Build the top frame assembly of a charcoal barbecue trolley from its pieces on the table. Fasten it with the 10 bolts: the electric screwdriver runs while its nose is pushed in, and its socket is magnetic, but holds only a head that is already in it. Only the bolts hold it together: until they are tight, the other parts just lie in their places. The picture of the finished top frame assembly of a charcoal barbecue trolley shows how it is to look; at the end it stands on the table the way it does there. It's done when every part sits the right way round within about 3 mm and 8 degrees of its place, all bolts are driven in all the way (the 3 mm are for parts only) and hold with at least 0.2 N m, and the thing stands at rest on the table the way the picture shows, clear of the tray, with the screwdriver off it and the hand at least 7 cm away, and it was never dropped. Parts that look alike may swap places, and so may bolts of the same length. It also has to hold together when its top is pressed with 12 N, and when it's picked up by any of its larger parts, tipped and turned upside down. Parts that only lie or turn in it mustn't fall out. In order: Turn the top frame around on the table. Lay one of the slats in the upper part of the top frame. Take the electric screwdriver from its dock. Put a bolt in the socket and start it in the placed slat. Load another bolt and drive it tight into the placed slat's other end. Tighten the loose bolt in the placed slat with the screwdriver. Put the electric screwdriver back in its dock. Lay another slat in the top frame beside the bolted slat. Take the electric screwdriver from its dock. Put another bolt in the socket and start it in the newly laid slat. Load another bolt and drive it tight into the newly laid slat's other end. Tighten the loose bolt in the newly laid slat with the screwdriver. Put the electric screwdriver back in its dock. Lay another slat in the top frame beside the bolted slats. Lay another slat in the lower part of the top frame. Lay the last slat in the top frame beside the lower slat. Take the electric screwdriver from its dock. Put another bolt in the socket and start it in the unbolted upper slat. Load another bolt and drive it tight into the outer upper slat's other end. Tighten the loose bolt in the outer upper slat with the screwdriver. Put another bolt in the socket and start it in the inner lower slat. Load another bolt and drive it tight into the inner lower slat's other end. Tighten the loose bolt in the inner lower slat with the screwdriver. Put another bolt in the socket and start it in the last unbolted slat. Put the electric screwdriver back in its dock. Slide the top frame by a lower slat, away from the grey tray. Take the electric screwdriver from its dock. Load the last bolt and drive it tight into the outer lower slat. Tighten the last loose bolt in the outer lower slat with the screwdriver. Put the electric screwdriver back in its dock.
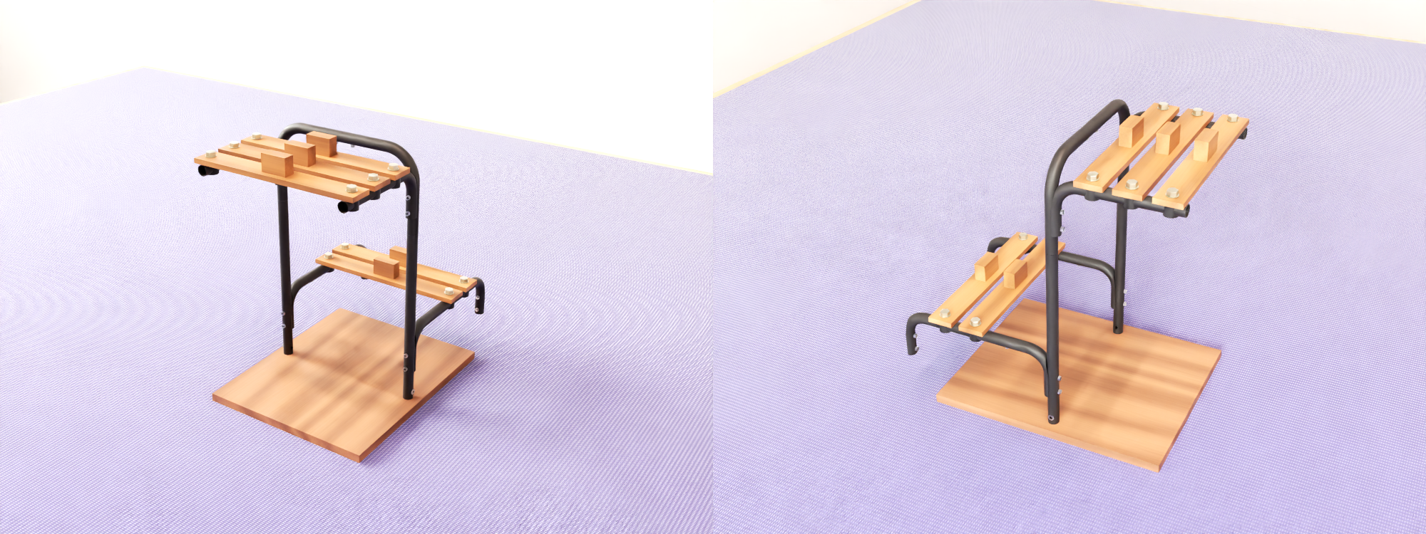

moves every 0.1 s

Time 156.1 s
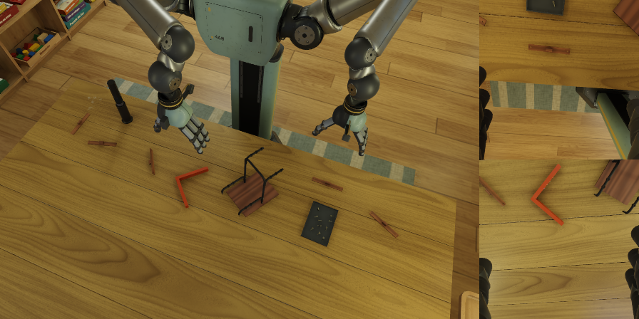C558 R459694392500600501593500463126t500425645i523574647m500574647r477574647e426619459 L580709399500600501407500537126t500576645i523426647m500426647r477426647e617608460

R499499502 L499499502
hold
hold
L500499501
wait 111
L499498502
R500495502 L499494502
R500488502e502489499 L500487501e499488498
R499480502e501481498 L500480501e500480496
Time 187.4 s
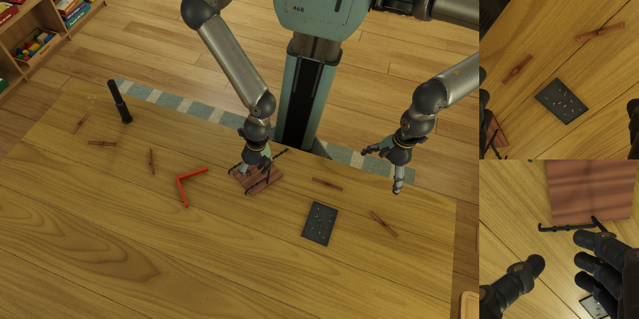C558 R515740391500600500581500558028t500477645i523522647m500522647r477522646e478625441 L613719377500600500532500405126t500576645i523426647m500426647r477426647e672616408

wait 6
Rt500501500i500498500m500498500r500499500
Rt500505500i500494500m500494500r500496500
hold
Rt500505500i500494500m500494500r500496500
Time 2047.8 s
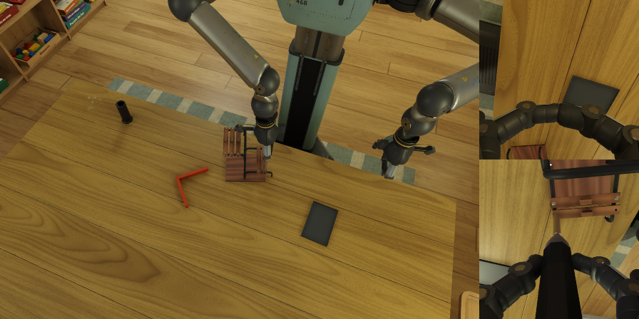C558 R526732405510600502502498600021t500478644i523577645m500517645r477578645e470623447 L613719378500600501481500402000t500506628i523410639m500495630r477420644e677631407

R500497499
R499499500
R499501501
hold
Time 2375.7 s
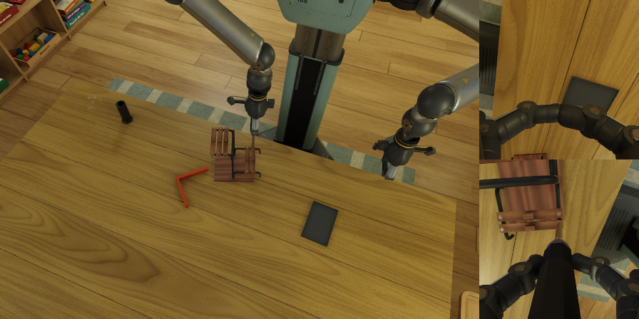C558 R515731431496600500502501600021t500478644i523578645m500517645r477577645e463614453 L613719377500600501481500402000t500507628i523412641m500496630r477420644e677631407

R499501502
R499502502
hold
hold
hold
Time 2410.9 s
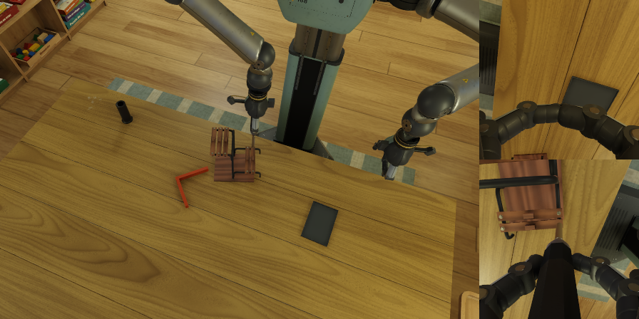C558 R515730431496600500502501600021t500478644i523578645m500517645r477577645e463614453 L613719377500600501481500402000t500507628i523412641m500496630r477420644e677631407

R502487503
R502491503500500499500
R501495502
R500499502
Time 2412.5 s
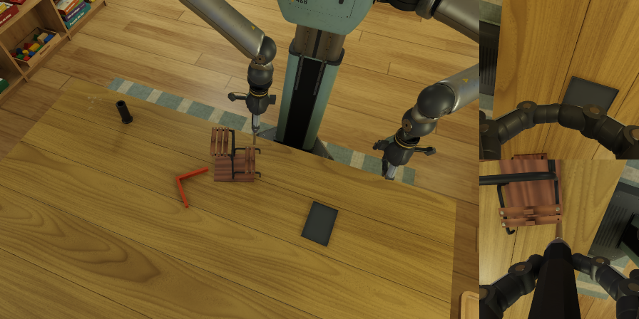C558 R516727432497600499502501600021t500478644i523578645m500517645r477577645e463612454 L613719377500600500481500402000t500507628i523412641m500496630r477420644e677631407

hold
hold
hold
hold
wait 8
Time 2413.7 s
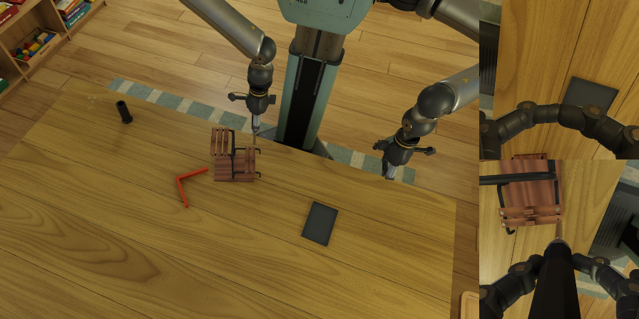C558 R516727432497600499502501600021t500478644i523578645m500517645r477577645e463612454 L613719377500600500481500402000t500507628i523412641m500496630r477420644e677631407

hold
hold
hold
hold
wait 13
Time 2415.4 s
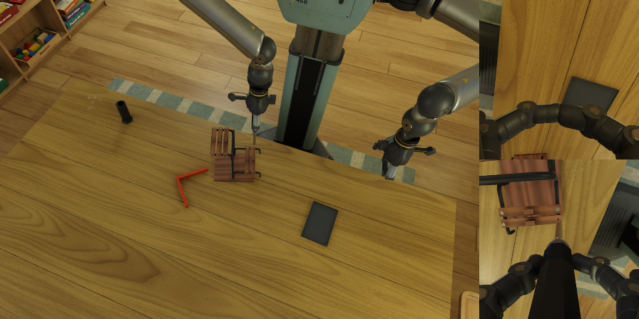C558 R516727432497600499502501600021t500478644i523578645m500517645r477577645e463612454 L613719377500600500481500402000t500507628i523412641m500496630r477420644e677631407

hold
hold
hold
hold
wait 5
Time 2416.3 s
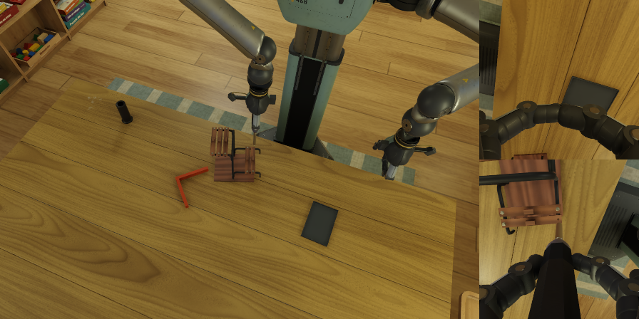C558 R516727432497600499502501600021t500478644i523578645m500517645r477577645e463612454 L613719377500600500481500402000t500507628i523412641m500496630r477420644e677631407

hold
hold
hold
hold
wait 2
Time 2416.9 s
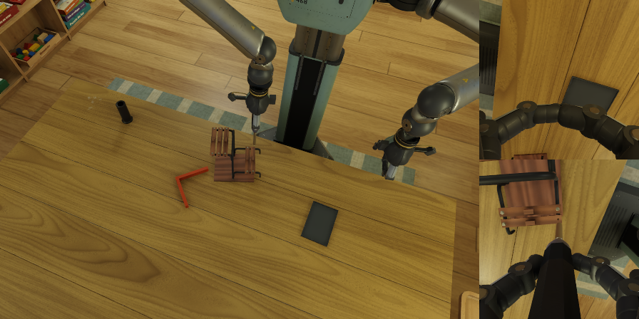C558 R516727432497600499502501600021t500478644i523578645m500517645r477577645e463612454 L613719377500600500481500402000t500507628i523412641m500496630r477420644e677631407

hold
hold
hold
hold
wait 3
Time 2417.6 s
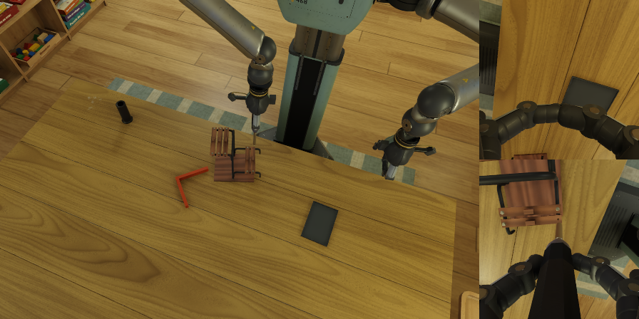C558 R516727432497600499502501600021t500478644i523578645m500517645r477577645e463612454 L613719377500600500481500402000t500507628i523412641m500496630r477420644e677631407

hold
hold
hold
hold
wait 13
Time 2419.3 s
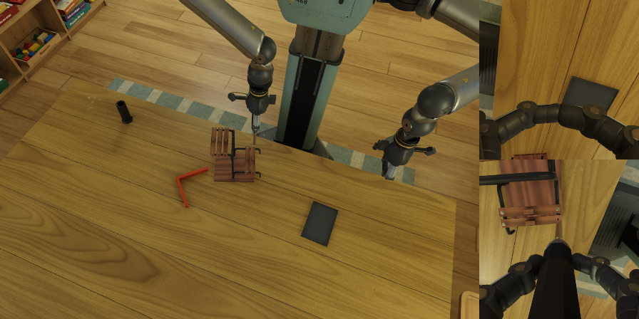C558 R516727432497600499502501600021t500478644i523578645m500517645r477577645e463612454 L613719377500600500481500402000t500507628i523412641m500496630r477420644e677631407

hold
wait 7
R499499501
R499500501
R498502501
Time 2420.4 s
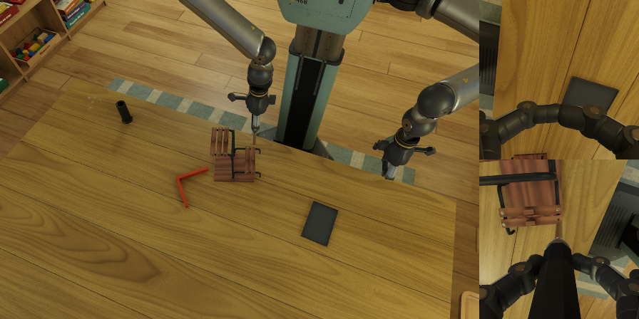C558 R516728431497600500502501600021t500478644i523578645m500517645r477577645e463612454 L613719377500600500481500402000t500507628i523412641m500496630r477420644e677631407

R497503501
R497503501
R498502501
R499501501
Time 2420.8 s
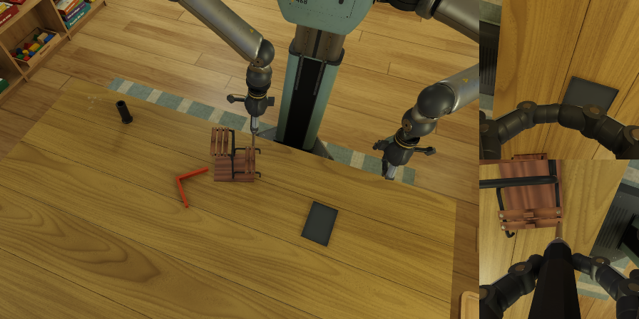C558 R515730431497600500502501600021t500478644i523578645m500517645r477577645e462613454 L613719377500600500481500402000t500507628i523412641m500496630r477420644e677631407

R499500501
hold
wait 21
R500499502
R499500502
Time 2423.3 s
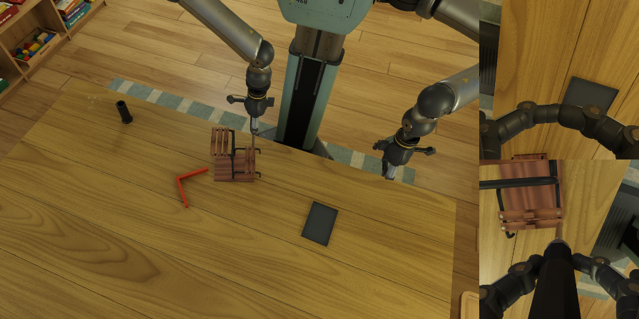C558 R515730431497600499502501600021t500478644i523578645m500517645r477577645e462614454 L613719377500600500481500402000t500507628i523412641m500496630r477420644e677631407

R499501502
R500500501
R500500501
hold
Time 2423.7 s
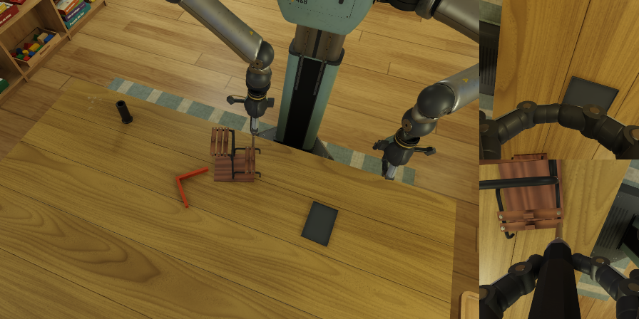C558 R515731431497600499502501600021t500478644i523578645m500517645r477577645e462614454 L613719377500600500481500402000t500507628i523412641m500496630r477420644e677631407

hold
R499500502
hold
R500500502
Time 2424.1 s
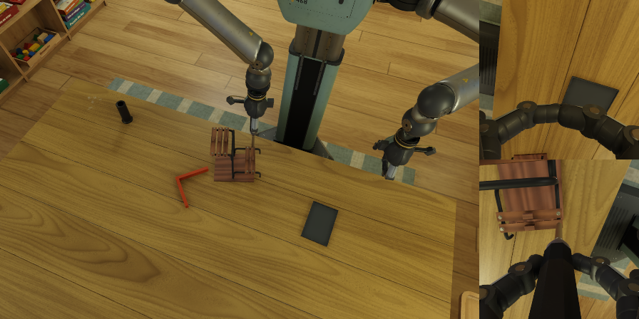C558 R515731431497600499502501600021t500478644i523578645m500517645r477577645e462615454 L613719377500600500481500402000t500507628i523412641m500496630r477420644e677631407

hold
R500499501
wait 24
R499498500
hold
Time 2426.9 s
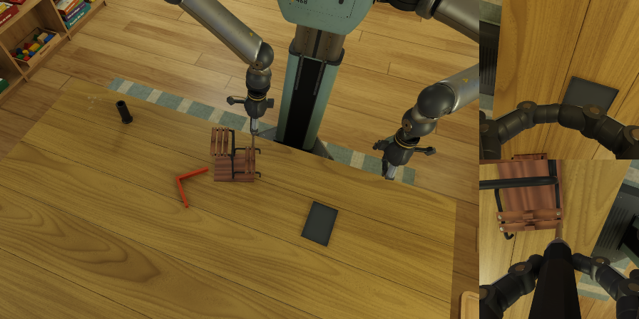C558 R515731431497600500502501600021t500478644i523578645m500517645r477577645e462615454 L613719377500600500481500402000t500507627i523412641m500496630r477420644e677631407

R499499500
hold
R500500501
R500501501
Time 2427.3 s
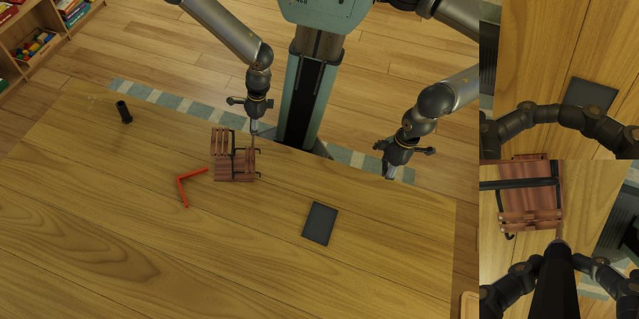C558 R515732431497600500502500600021t500478644i523578645m500517645r477577645e462615454 L613719377500600500481500402000t500507628i523412641m500496630r477420644e677631407

R499501501499500500500
R499501501
hold
hold
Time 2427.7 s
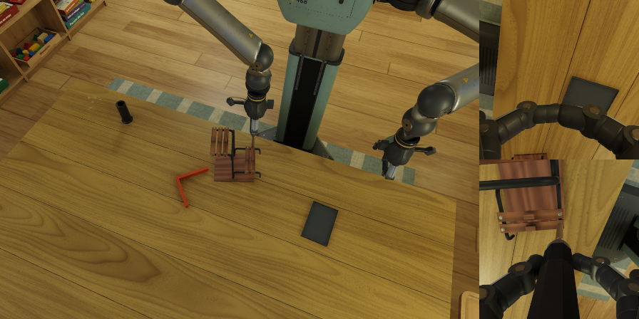C558 R515732431497600499502501600021t500479644i523578645m500517645r477577645e462615454 L613719377500600500481500402000t500507628i523412641m500496630r477420644e677631407

hold
hold
hold
hold
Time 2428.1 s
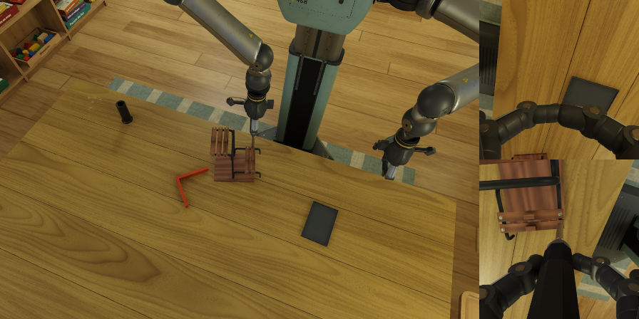C558 R515732431497600499502501600021t500479644i523578645m500517645r477577645e462615454 L613719377500600500481500402000t500507627i523412641m500496630r477420644e677631407

hold
hold
hold
hold
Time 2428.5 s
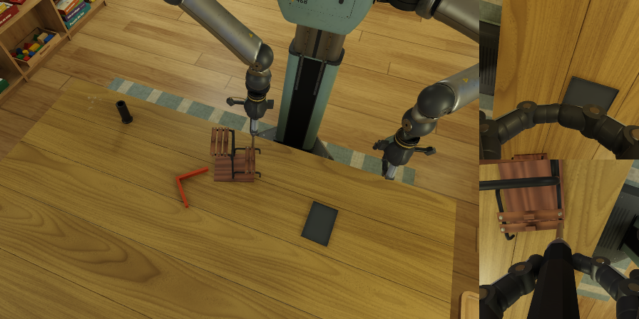C558 R515732431497600499502501600021t500479644i523578645m500517645r477577645e462615454 L613719377500600500481500402000t500507628i523412641m500496630r477420644e677631407

hold
hold
hold
hold
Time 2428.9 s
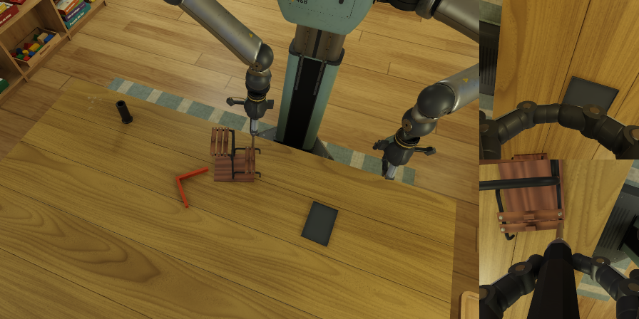C558 R515732431497600499502501600021t500479644i523578645m500517645r477577645e462615454 L613719377500600500481500402000t500507628i523412641m500496630r477420644e677631407

hold
hold
hold
hold
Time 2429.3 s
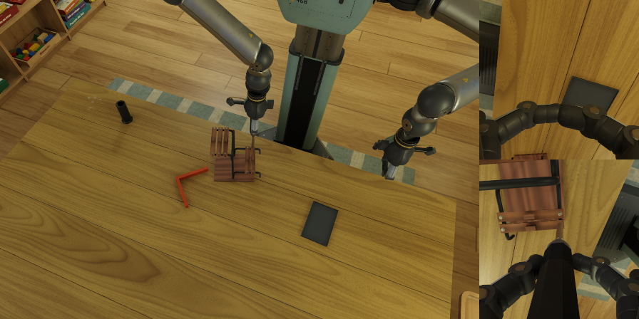C558 R515732431497600499502501600021t500479644i523578645m500517645r477577645e462615454 L613719377500600500481500402000t500507628i523412641m500496630r477420644e677631407

hold
hold
hold
hold
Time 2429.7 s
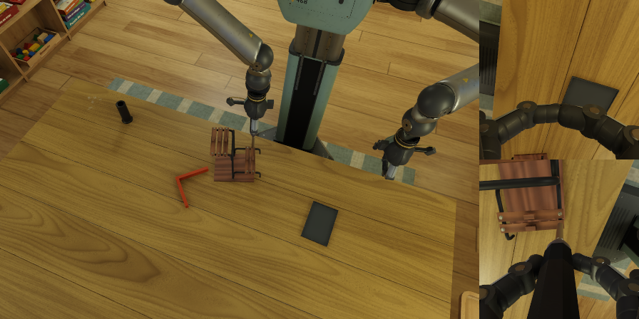C558 R515732431497600499502501600021t500479644i523578645m500517645r477577645e462615454 L613719377500600500481500402000t500507627i523412641m500496630r477420644e677631407

hold
hold
hold
hold
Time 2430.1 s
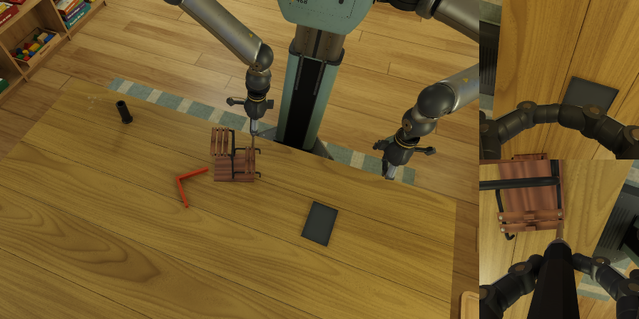C558 R515732431497600499502501600021t500479644i523578645m500517645r477577645e462615454 L613719377500600500481500402000t500507627i523412641m500496630r477420644e677631407

hold
hold
hold
hold
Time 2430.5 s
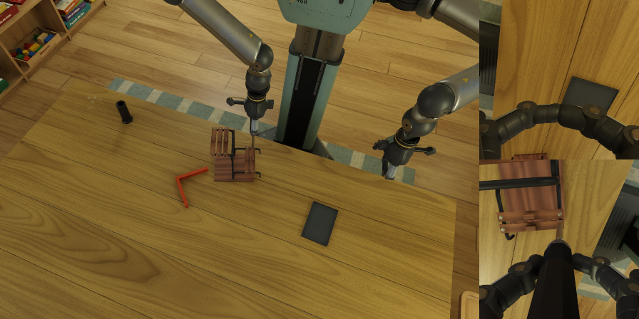C558 R515732431497600499502501600021t500479644i523578645m500517645r477577645e462615454 L613719377500600500481500402000t500507628i523412641m500496630r477420644e677631407

hold
hold
hold
hold
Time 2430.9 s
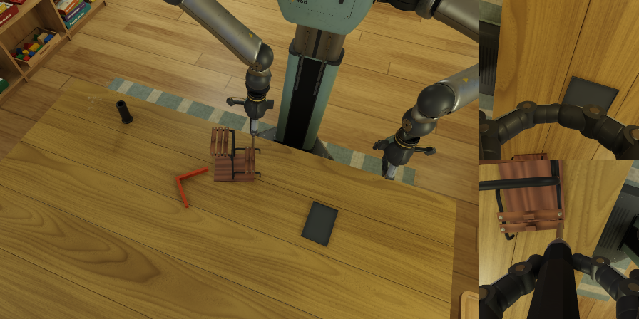C558 R515732431497600499502501600021t500479644i523578645m500517645r477577645e462615454 L613719377500600500481500402000t500507628i523412641m500496630r477420644e677631407

hold
hold
hold
hold
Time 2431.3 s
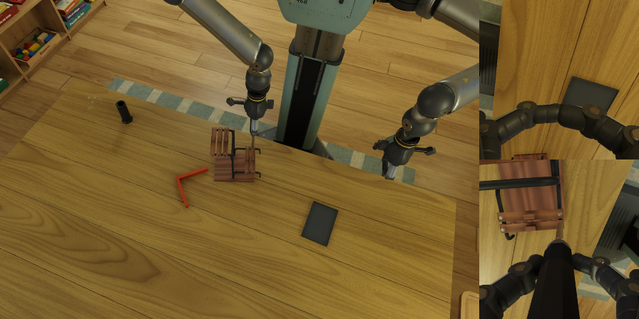C558 R515732431497600499502501600021t500479644i523578645m500517645r477577645e462615454 L613719377500600500481500402000t500507628i523412641m500496630r477420644e677631407

hold
hold
hold
hold
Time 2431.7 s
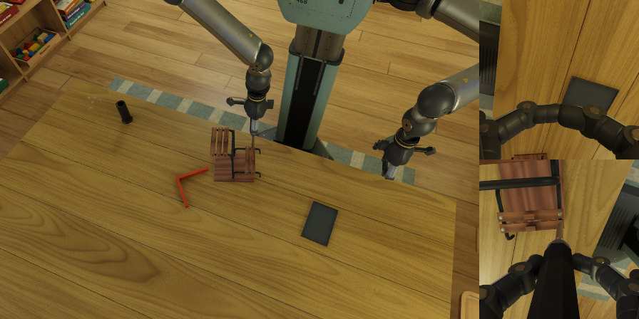C558 R515732431497600499502501600021t500479644i523578645m500517645r477577645e462615454 L613719377500600500481500402000t500507628i523412641m500496630r477420644e677631407

hold
hold
hold
hold
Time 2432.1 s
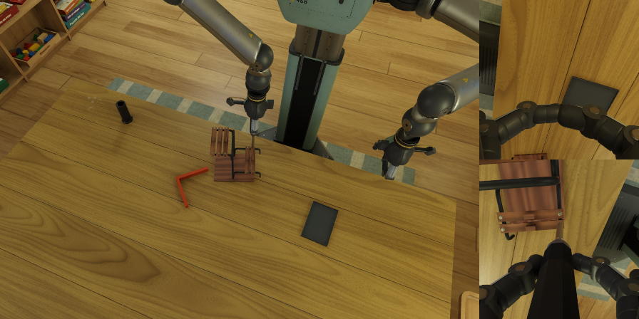C558 R515732431497600499502501600021t500479644i523578645m500517645r477577645e462615454 L613719377500600500481500402000t500507627i523412641m500496630r477420644e677631407

hold
hold
hold
hold
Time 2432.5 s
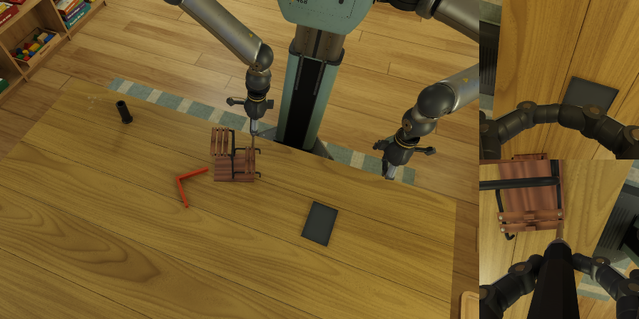C558 R515732431497600499502501600021t500479644i523578645m500517645r477577645e462615454 L613719377500600500481500402000t500507627i523412641m500496630r477420644e677631407

hold
hold
hold
R499500501
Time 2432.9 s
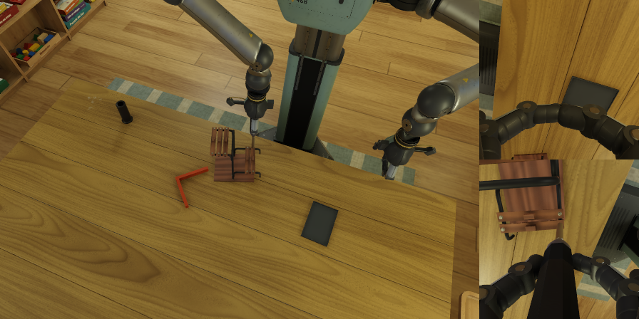C558 R515732431497600499502501600021t500479644i523578645m500517645r477577645e462615454 L613719377500600500481500402000t500507628i523412641m500496630r477420644e677631407

R499498501
R499497501
R500497501
R501498501
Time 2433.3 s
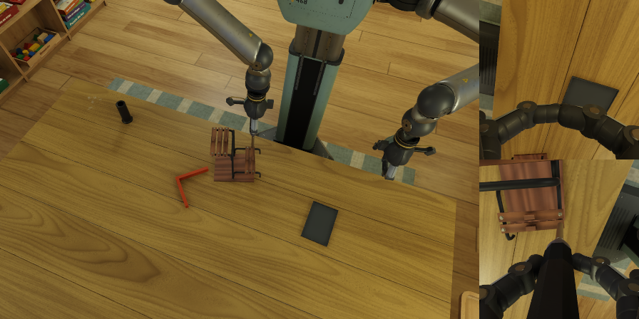C558 R515732431497600499502501600021t500478644i523578645m500517645r477577645e462615454 L613719377500600500481500402000t500507628i523412641m500496630r477420644e677631407

R501500501
R501502501
R500501501
hold
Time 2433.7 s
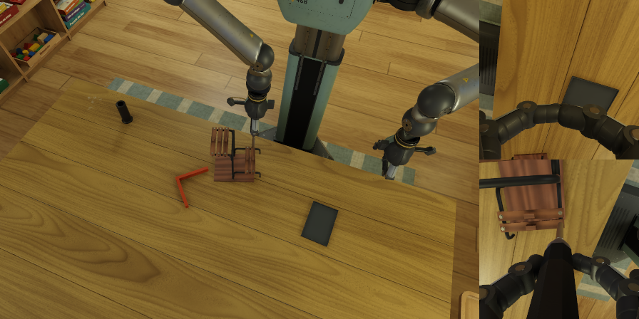C558 R515732430497600499502501600021t500478644i523578645m500517645r477577645e463616453 L613719377500600500481500402000t500507628i523412641m500496630r477420644e677631407

hold
hold
hold
hold
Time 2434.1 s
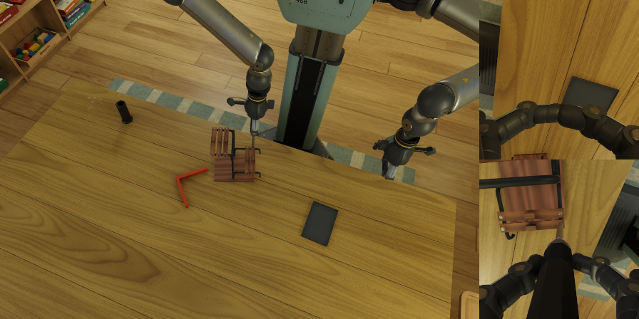C558 R515732430497600499502501600021t500478644i523578645m500517645r477577645e463616453 L613719377500600500481500402000t500507628i523412641m500496630r477420644e677631407

hold
hold
hold
hold
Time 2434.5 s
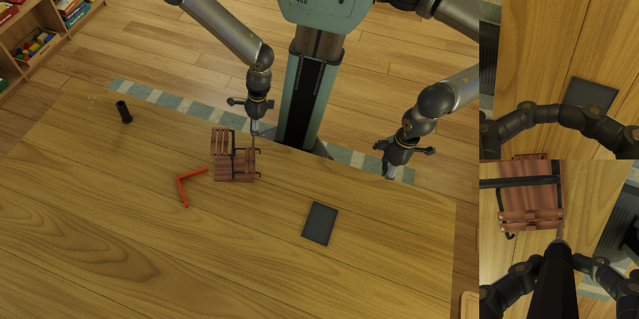C558 R515732430497600499502501600021t500478644i523578645m500517645r477577645e463616453 L613719377500600500481500402000t500507628i523412641m500496630r477420644e677631407

hold
hold
hold
hold
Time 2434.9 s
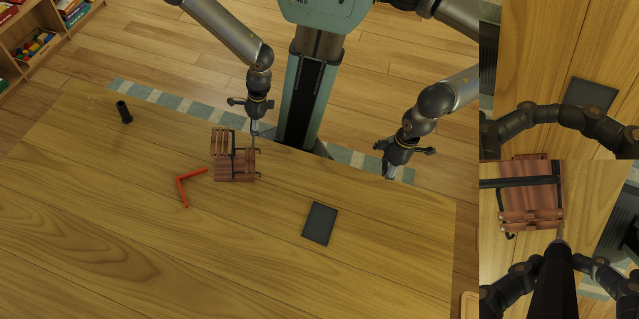C558 R515732430497600499502501600021t500478644i523578645m500517645r477577645e463616453 L613719377500600500481500402000t500507627i523412641m500496630r477420644e677631407

hold
hold
hold
hold
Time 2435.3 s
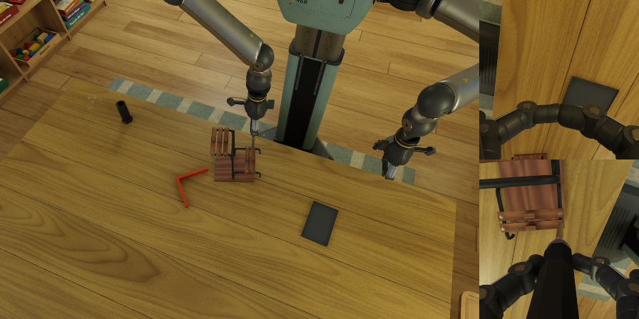C558 R515732430497600499502501600021t500478644i523578645m500517645r477577645e463616453 L613719377500600500481500402000t500507627i523412641m500496630r477420644e677631407

hold
hold
hold
hold
